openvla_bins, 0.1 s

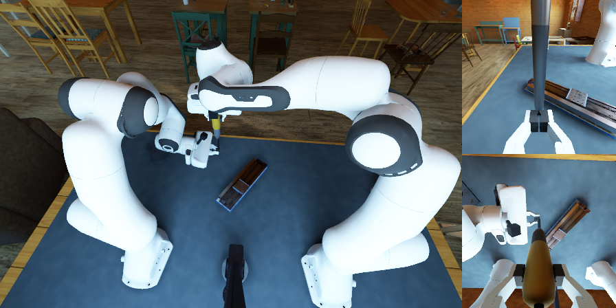R -60 -143 783, 0 59 81, 100 5 -4, 35. L -70 -16 960, 98 16 6, -9 80 -59, 2. Camera 904, 0 -59 -81

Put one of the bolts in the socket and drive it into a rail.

128 128 128 128 128 128 0 128 128 128 128 128 128 54
